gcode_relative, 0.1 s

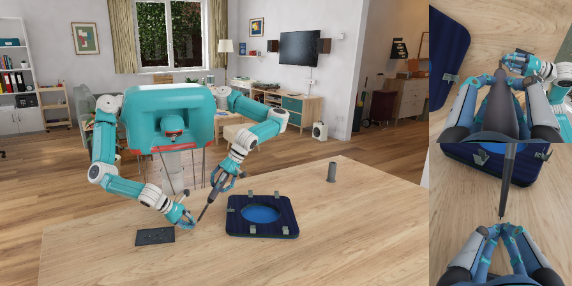R 468 -5 35, -1 70 -72, 76 -46 -46, 0, tips 0 -5 124, 6 0 124, 0 7 124, -8 0 125. L 473 104 180, -4 -52 -85, 82 -50 27, 22, tips 0 17 122, 18 0 122, 0 -18 122, -17 0 122. Base. Camera 1447 -210 703, -91 28 -32, 30 95 -2

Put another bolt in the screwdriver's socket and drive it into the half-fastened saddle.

T1 G91 G1 X0.1 Y-4.6 Z1.5
T2 G91 G1 X0.0 Y0.0 Z0.0 A0.0 B0.0 C0.0 S7.3
T2 M100 (thumb) 0.0 0.0 -1.0
T2 M100 (index) -0.1 0.0 -1.1
T2 M100 (middle) 0.0 0.0 -1.0
T2 M100 (ring) 0.0 0.0 -1.0
